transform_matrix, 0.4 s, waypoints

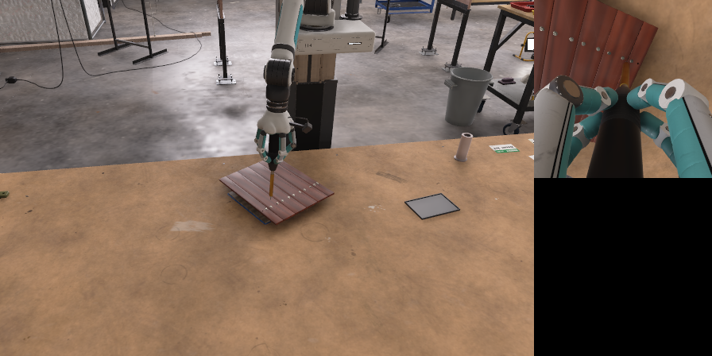R 681 -262 214, 7 -7 -100, -3 -100 6, 27, tips 0 -22 145, 19 -6 145, 12 17 144, -13 18 144, -22 -8 144. Base. Camera 1742 -428 864, -82 11 -56, 14 99 0
matrix: 0.997 -0.025 0.069 0.681 -0.021 -0.998 -0.066 -0.262 0.071 0.065 -0.995 0.214; gripper: 0.027; thumb: 0.000 -0.022 0.145; index: 0.019 -0.006 0.145; middle: 0.012 0.017 0.144; ring: -0.013 0.018 0.144; little: -0.022 -0.008 0.144
base: 0.000 0.000 0.000

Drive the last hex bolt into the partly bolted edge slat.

matrix: 0.762 -0.647 0.031 0.693 -0.647 -0.763 -0.004 -0.284 0.026 -0.017 -1.000 0.219; gripper: 0.013; thumb: -0.002 0.001 0.131; index: -0.004 0.000 0.131; middle: -0.001 -0.001 0.131; ring: 0.004 -0.010 0.121; little: 0.011 -0.001 0.120
